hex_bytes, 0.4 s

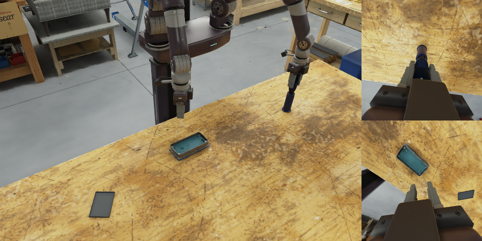R -3 763 949, 0 100 1, -8 1 -100, 30. L 563 839 1270, 0 100 0, -85 0 -53, 37. Base. Camera 1767, 0 65 76, 100 0 0

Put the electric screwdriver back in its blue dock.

800800800800800800AED80F800873800800800B53800800800
